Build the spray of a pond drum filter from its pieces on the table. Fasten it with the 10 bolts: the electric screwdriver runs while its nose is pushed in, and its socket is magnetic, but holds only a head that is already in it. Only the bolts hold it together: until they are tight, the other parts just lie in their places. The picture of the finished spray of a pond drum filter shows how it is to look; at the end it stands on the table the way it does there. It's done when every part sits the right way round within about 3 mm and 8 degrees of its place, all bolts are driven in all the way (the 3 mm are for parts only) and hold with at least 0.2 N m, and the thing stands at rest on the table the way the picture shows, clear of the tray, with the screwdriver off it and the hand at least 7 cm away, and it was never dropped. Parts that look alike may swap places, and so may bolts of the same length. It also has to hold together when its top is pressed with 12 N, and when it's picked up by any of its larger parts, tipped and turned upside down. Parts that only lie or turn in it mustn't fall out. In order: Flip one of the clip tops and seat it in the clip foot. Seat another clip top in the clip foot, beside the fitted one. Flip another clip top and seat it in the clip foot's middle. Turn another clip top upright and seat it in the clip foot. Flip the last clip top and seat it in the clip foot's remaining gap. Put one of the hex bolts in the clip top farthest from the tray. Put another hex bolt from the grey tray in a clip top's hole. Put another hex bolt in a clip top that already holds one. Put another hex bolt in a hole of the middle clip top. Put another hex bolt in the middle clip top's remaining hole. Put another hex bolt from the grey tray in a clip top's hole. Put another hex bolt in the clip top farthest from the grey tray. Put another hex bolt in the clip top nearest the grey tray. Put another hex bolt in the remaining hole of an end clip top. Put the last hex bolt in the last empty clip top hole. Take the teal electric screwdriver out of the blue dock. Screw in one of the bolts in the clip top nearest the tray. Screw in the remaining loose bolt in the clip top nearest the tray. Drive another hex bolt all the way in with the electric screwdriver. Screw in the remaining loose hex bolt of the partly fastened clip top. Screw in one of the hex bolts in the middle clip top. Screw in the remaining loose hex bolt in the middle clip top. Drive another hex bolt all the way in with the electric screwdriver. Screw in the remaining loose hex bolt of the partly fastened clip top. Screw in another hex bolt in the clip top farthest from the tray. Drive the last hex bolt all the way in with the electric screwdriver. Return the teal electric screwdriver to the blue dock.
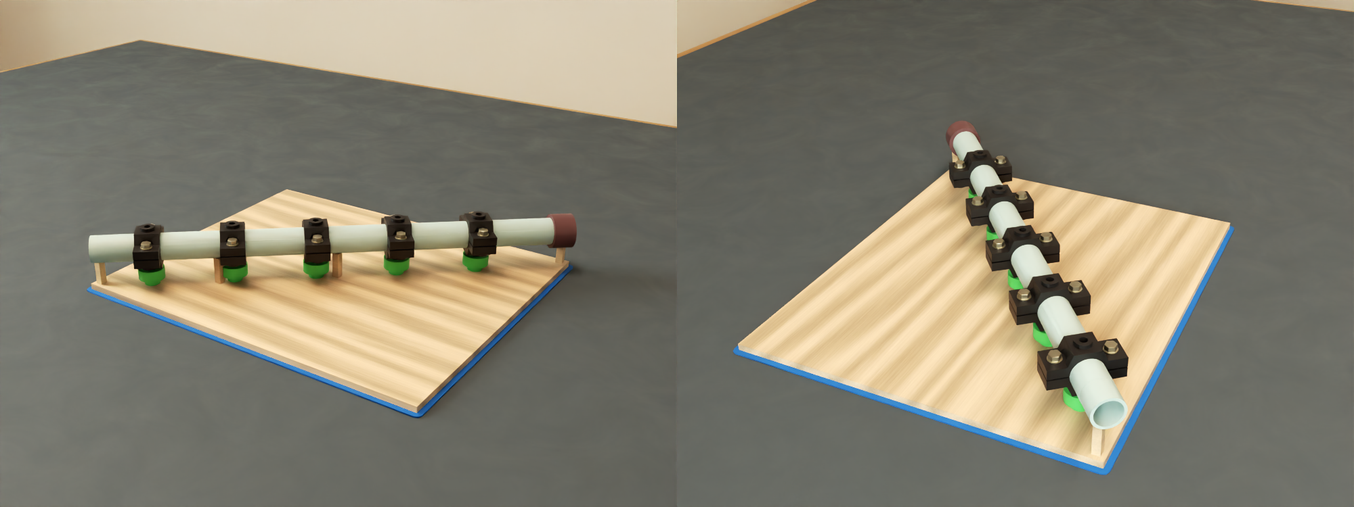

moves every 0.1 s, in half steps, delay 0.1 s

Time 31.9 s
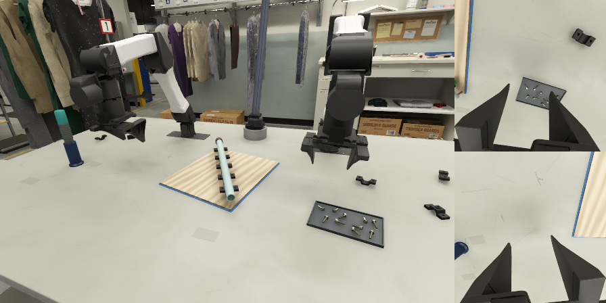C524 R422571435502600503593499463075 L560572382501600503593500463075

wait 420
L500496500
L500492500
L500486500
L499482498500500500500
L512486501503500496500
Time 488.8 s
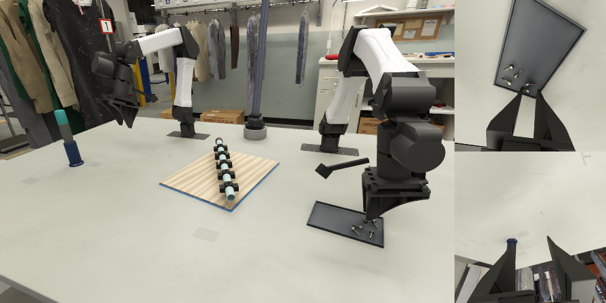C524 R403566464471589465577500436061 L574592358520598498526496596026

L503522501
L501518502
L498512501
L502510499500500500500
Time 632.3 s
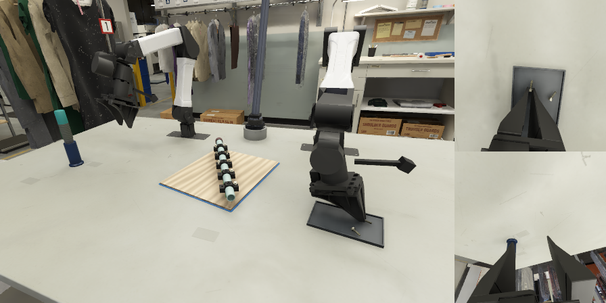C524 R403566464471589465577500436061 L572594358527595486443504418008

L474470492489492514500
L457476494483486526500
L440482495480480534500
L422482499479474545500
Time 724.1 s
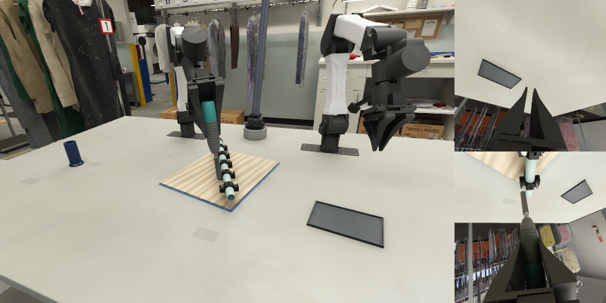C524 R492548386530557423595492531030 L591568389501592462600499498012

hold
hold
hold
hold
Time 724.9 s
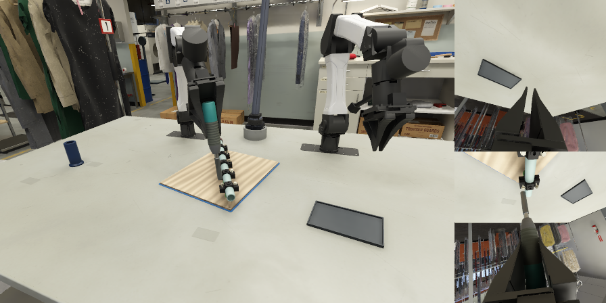C524 R492548386530557423595492531030 L591568389501592462600499498012

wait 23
R508456483485500496500
R510454475489500501500
R514450469494500505500
R515450466494500507500
R514456474494500507500
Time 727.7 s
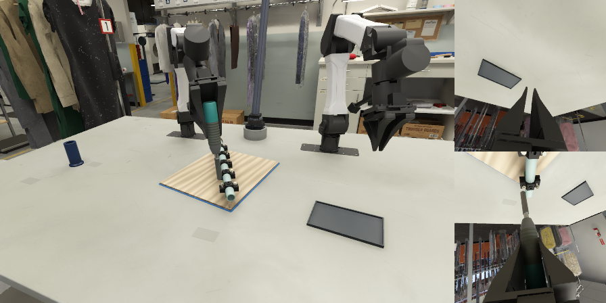C524 R493548385528560425595494531030 L591568389501592462600499498012

R515464480493500503500
R515468484491500500500
R513466485488500497500
R510460484
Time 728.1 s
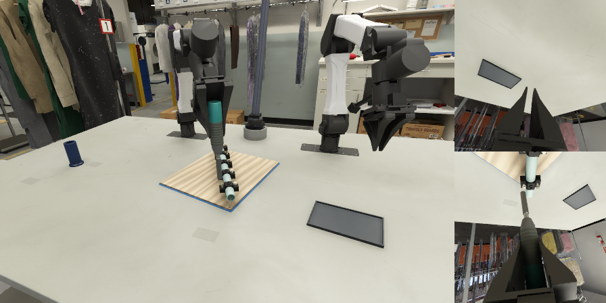C524 R495548383524565428595498531030 L591568389501592462600499498012

R510460484
hold
hold
hold
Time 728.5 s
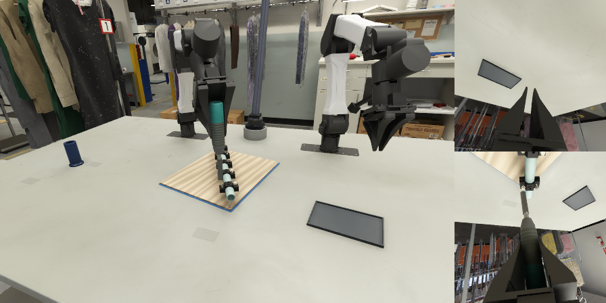C524 R495548383525565428595498531030 L591568389501592462600499498012

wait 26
R508464485
R508466485
R508470485
R508472485
R508470485
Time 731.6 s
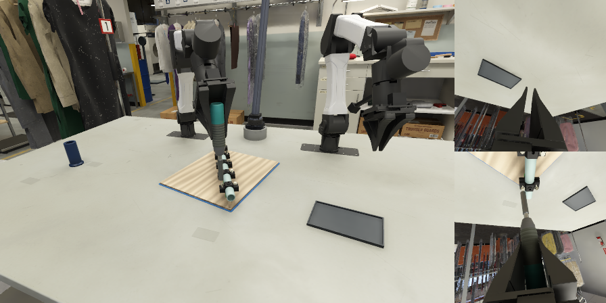C524 R496549383524565428595498531030 L591568389501592462600499498012

R508468483
R508466483484502494500
R508464483
R507464486
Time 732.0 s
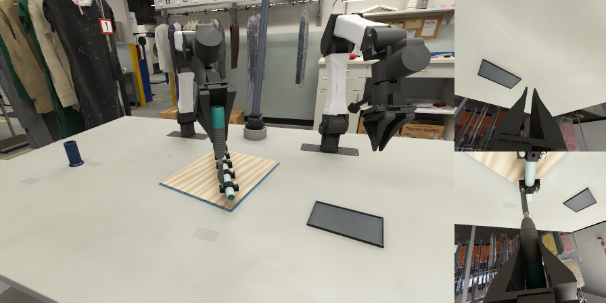C524 R496551383524566429595498530030 L591568389501592462600499498012

R506460484
R505462487
hold
R506464489
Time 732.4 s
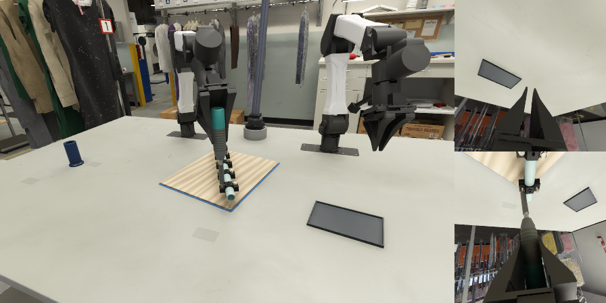C524 R496551383524565428595498530030 L591568389501592462600499498012

hold
hold
hold
hold
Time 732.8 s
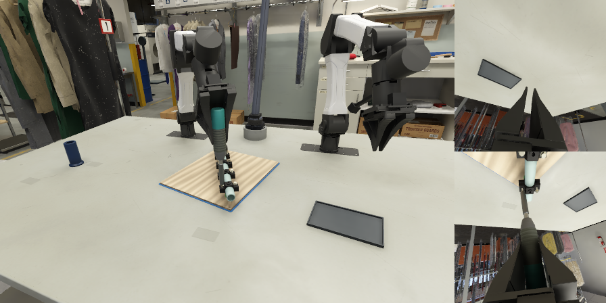C524 R496551383524565428595498530030 L591568389501592462600499498012

hold
hold
hold
hold
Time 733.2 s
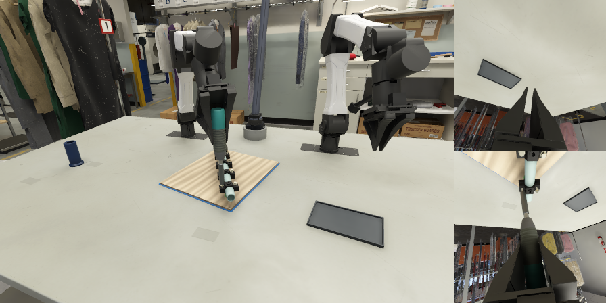C524 R496551383524565428595498530030 L591568389501592462600499498012

hold
hold
hold
hold
